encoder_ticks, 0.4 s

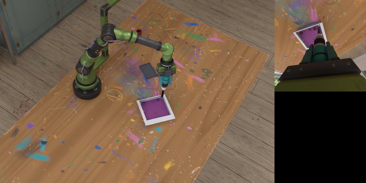R joints -18 21 16 92 -43 77 65, 413 178 193, 18 -17 -97, 71 70 1, 40. Camera 841 -889 1657, -29 51 -81, 83 56 6
1848,2287,2228,3096,1558,2928,2783,40

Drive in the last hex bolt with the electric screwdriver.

1969,2174,2256,3231,1662,2795,2468,31
